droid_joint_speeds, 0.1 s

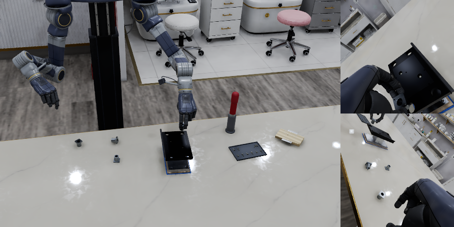R joints 63 17 -32 111 53 -98 -49, 423 -269 163, 14 11 -98, 75 63 18, 18, tips 15 24 125, 15 70 125, 6 44 74, -10 40 66, -21 39 59. L joints 40 47 -47 74 34 -68 2, 629 285 136, 2 -2 -100, -100 9 -3, 21, tips 15 -28 124, 24 -64 126, 6 -65 125, -10 -43 56, -22 -42 51. Torso joints 592. Base. Camera 1972 -73 1149, -80 18 -57, 21 98 2

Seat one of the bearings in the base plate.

[0.00, 0.00, 0.00, 0.01, 0.00, 0.00, 0.00, 0.82, 0.000, 0.000, 0.000, 0.000, 0.000, 0.000, 0.000, 0.000, 0.000, 0.000, 0.000, 0.000, 0.000, 0.000, 0.000, 0.01, -0.07, -0.01, -0.03, -0.03, 0.08, -0.03, 0.93, 0.000, 0.000, 0.000, 0.000, 0.000, 0.000, 0.000, 0.000, 0.000, 0.000, 0.000, 0.000, 0.000, 0.000, 0.000, 0.000, 0.000, 0.000, 0.00]
